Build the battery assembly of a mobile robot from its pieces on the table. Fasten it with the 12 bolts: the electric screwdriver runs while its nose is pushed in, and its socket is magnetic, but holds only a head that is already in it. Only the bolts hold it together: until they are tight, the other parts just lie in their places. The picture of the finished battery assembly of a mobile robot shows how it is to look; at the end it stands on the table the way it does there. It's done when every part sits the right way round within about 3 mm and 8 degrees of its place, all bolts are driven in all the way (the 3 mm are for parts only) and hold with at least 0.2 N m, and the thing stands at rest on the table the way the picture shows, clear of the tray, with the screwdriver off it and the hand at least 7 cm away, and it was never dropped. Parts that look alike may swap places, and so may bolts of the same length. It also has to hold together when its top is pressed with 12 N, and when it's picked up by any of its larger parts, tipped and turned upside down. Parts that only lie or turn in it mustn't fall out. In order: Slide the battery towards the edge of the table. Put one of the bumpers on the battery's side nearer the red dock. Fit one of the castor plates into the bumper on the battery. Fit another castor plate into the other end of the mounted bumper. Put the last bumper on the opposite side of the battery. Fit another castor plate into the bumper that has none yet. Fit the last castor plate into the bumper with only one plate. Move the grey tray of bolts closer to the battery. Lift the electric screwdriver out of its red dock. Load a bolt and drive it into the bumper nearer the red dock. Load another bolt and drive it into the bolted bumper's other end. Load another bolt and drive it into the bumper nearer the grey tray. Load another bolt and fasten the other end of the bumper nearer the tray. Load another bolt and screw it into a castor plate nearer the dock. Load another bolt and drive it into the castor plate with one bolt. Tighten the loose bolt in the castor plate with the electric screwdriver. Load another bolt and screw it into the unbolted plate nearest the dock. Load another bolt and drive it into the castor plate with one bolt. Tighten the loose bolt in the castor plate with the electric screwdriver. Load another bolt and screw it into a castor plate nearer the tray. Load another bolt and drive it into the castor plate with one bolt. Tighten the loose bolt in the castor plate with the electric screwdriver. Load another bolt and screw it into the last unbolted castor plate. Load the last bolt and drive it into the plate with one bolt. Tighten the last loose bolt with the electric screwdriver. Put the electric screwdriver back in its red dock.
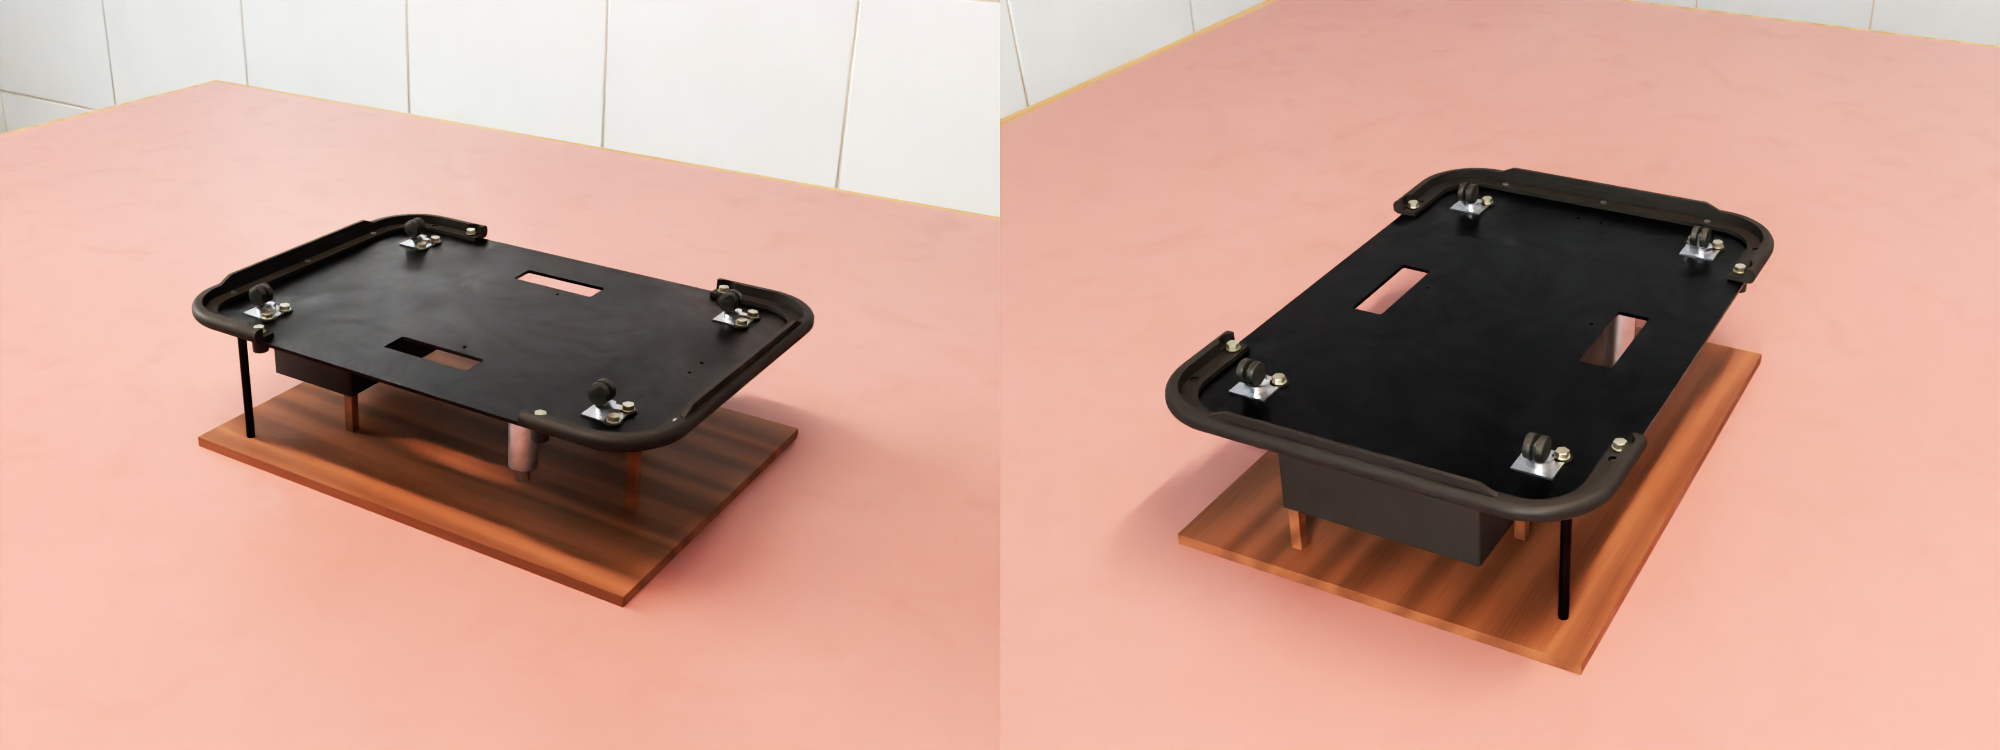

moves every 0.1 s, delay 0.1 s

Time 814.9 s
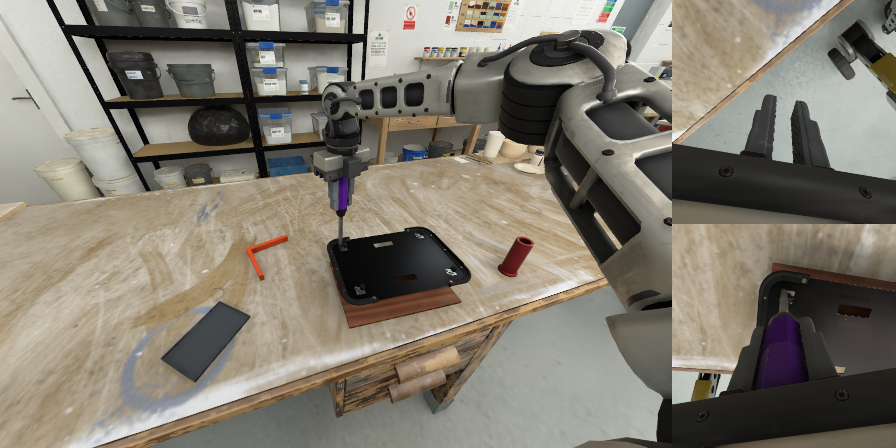C535 R510569366500600500582500558029e563506317 L411566269500600500582500443016e380523205 E480535

R499501500
R500500499
R501500499
hold
R500500500
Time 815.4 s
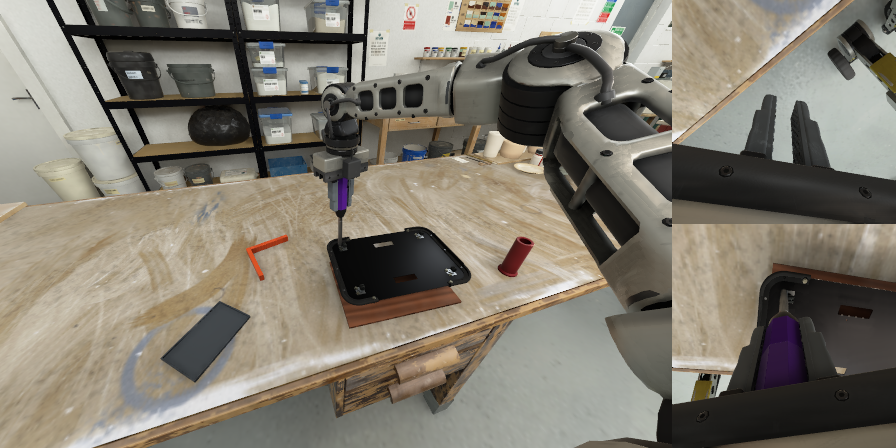C535 R510570366500600500582500558029e563506317 L411566269500600500582500443016e380523205 E480535

R499500500
hold
R500500499
R501500500
hold
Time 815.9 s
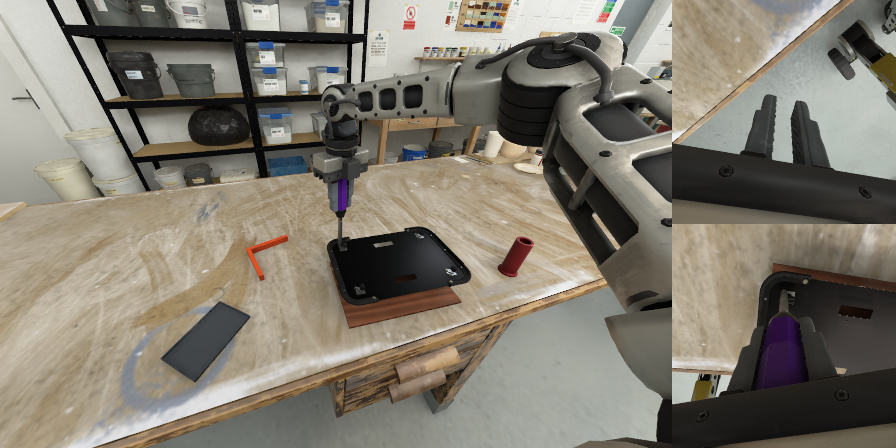C535 R509570366500600500582500558029e563506317 L411566269500600500582500443016e380523205 E480535

hold
R500502500
R500503500
R500505500
R500506500
hold
